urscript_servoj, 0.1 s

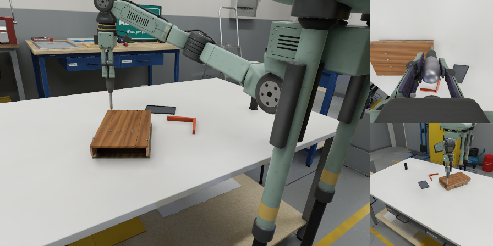R joints 1 98 -68 54 84 -112 -8, 809 277 228, 1 1 -100, 88 -48 0, 33. Torso joints 617. Base. Camera -174 598 460, 75 -53 -40, -56 -83 5
servoj([0.0179, 1.7159, -1.1932, 0.9442, 1.4696, -1.9466, -0.1336])
rq_move(184)
set_torso([0.617])
set_base([0.000, 0.000, 0.0000])

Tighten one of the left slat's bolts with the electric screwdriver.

servoj([-0.0080, 1.6494, -1.0600, 0.9462, 1.3326, -2.0145, -0.1395])
rq_move(223)
set_base([0.000, 0.000, 0.0001])
